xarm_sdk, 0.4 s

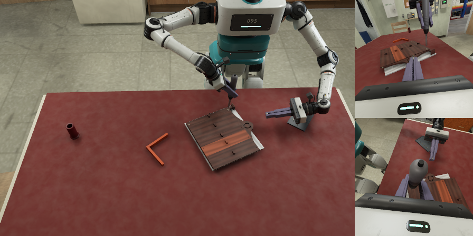R 424 -92 169, -5 64 -77, 100 7 0, 31. L 505 80 84, 0 -97 -24, -100 0 0, 2. Base. Camera 1405 -359 1235, -61 -1 -79, 0 100 -2
right.set_servo_cartesian([424.2, -92.0, 168.8, -179.7, -39.9, 94.0])
right.set_gripper_position(206)
left.set_servo_cartesian([505.3, 80.4, 84.1, -179.9, -76.1, -89.9])
left.set_gripper_position(14)
base.move(0.0, 0.0, 0.0)

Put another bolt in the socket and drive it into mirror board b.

right.set_servo_cartesian([427.8, -84.4, 183.9, -179.7, -39.9, 94.0])
right.set_gripper_position(2)
left.set_servo_cartesian([505.2, 80.4, 84.3, -179.8, -76.1, -90.0])
left.set_gripper_position(26)
